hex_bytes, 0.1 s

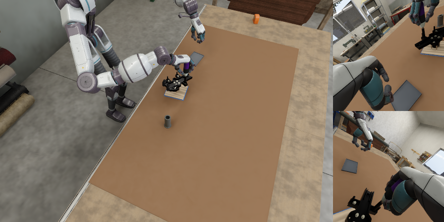R 118 1065 1106, 24 97 3, 88 -23 41, 25, tips 21 37 152, 33 82 154, 9 83 153. L 225 1099 1461, 0 100 0, -66 0 75, 3, tips 24 -42 134, 27 -75 136, 9 -54 93. Base. Camera 2033, 0 80 59, 100 0 0

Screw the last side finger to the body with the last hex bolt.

7FC7FD800800800800EAA800800800800800800800800800800800800800800800FAF800800800800800800800800800800800800
